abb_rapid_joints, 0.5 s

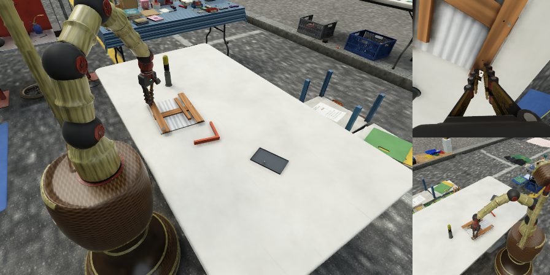R joints -47 11 42 86 8 38 -72, 395 430 45, -4 9 -100, -92 -39 0, 11. Torso joints 121. Base. Camera 79 -734 814, 38 63 -68, 86 -52 -1
MoveAbsJ [-47.2,11.1,42.5,85.8,8.3,38.4,-72.3], vmax, fine, tool0;
g_MoveTo 11.0;
Set_torso [121.3];
Set_base [0.0,0.0,0.0];

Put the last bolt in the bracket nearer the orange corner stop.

MoveAbsJ [-47.1,9.7,41.6,86.3,8.0,40.3,-72.1], vmax, fine, tool0;
g_MoveTo 11.1;
